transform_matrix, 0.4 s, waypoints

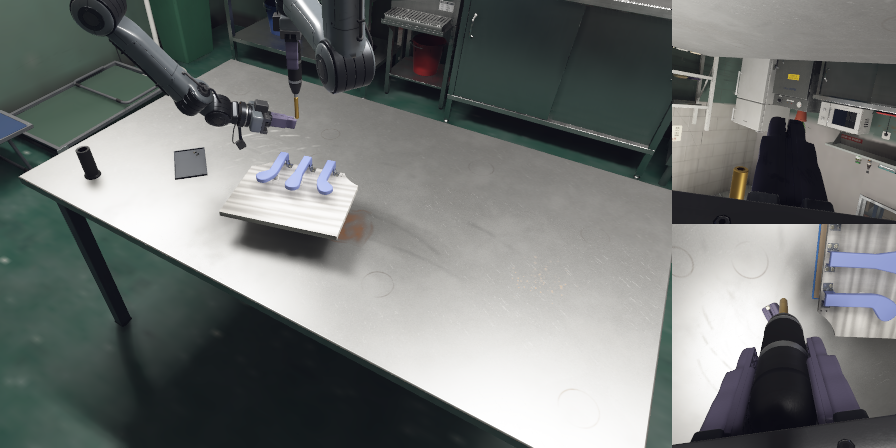R 311 -23 357, 0 1 -100, -94 -33 0, 36. L 326 3 161, 58 -76 -31, 79 61 0, 2. Base. Camera -762 -586 900, 68 28 -68, 39 -92 1
right matrix: 0.333 -0.943 -0.003 0.311 -0.943 -0.333 0.014 -0.023 -0.014 -0.002 -1.000 0.357; gripper: 0.036
left matrix: -0.188 0.795 0.577 0.326 0.247 0.607 -0.755 0.003 -0.951 0.001 -0.311 0.161; gripper: 0.002
base: 0.000 0.000 0.000

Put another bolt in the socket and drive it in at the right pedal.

right matrix: 0.460 -0.888 -0.008 0.333 -0.888 -0.460 0.012 -0.007 -0.014 0.002 -1.000 0.349; gripper: 0.000
left matrix: -0.188 0.795 0.577 0.326 0.247 0.607 -0.755 0.003 -0.951 0.001 -0.311 0.162; gripper: 0.000
